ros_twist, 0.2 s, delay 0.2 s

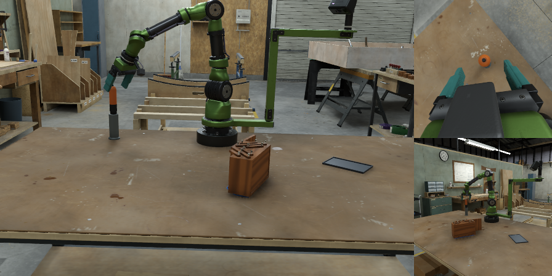R 14 -412 224, -26 -45 -85, -87 50 0, 92. Camera 1688 -30 473, -97 -1 -26, -1 100 3

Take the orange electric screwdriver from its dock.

twist: {linear: {x: -0.028, y: -0.037, z: -0.082}, angular: {x: 0.00, y: 0.00, z: 0.00}}
gripper: {position: 0.052}
